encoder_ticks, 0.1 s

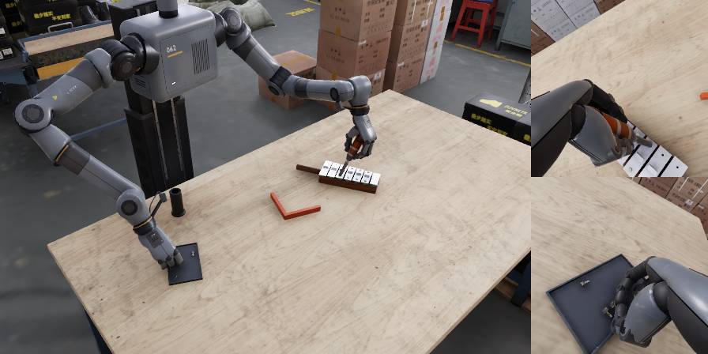R joints -10 78 -38 109 27 -24 71, 430 -385 9, -7 23 -97, 98 -18 -12, 0, tips 18 40 107, 25 54 108, 6 45 64, -14 43 56. L joints 28 28 -10 87 35 -89 19, 617 274 148, -32 -13 -94, -95 3 32, 21, tips 17 -26 124, 25 -64 124, 6 -64 124, -14 -43 56. Torso joints 703. Base. Camera 1245 -892 991, -53 60 -59, 75 66 -1
1937,2933,1611,3285,2350,1772,2860,0,18,40,107,25,54,108,6,45,64,-14,43,56,2371,2365,1932,3033,2442,1034,2262,21,17,-26,124,25,-64,124,6,-64,124,-14,-43,56,703,0,0,2048

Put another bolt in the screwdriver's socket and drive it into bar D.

1945,2959,1620,3325,2378,1735,2880,0,19,43,106,25,51,106,6,45,64,-14,43,56,2448,2363,1935,2903,2497,1008,2232,6,21,-59,111,24,-49,119,6,-49,117,-13,-42,56,703,0,0,2048
